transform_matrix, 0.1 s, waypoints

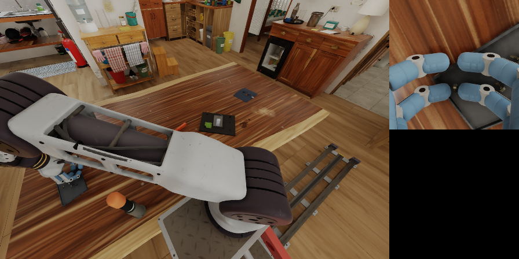R 793 471 770, 6 -20 -98, -90 41 -14, 7, tips 18 -12 130, 18 11 130, -18 12 131, -18 -12 131. Base. Head -34 50. Camera 277 147 1373, 53 -36 -77, -56 -83 0
matrix: -0.427 -0.902 0.060 0.793 -0.891 0.408 -0.199 0.471 0.155 -0.138 -0.978 0.770; gripper: 0.007; thumb: 0.018 -0.012 0.130; index: 0.018 0.011 0.130; middle: -0.018 0.012 0.131; ring: -0.018 -0.012 0.131
base: 0.000 0.000 0.000
head: -0.595 0.873

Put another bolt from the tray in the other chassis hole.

matrix: -0.427 -0.902 0.060 0.794 -0.891 0.408 -0.199 0.471 0.155 -0.139 -0.978 0.769; index: 0.018 0.012 0.130; middle: -0.018 0.012 0.130; ring: -0.018 -0.012 0.130
head: -0.583 0.873
